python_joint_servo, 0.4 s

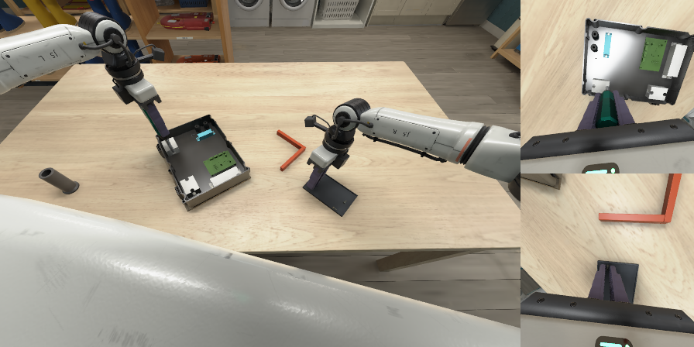R joints 78 18 -102 71 -87 72 -3, 486 -72 19, -13 9 -99, 81 -56 -16, 11. L joints 82 64 -87 83 -93 85 -8, 493 425 134, 0 -1 -100, -47 -88 0, 29. Torso joints 373. Base. Camera 137 17 569, 53 13 -84, 24 -97 0
right.servo_j([1.362, 0.313, -1.781, 1.244, -1.510, 1.252, -0.050])
right.gripper.move(0.011)
left.servo_j([1.426, 1.109, -1.511, 1.455, -1.621, 1.491, -0.148])
left.gripper.move(0.029)
torso.move(0.373)
base.move(0.000, 0.000, 0.000)

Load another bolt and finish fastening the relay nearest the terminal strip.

right.servo_j([1.381, 0.319, -1.809, 1.311, -1.568, 1.235, 0.025])
left.servo_j([1.418, 1.112, -1.514, 1.460, -1.624, 1.478, -0.146])
left.gripper.move(0.000)
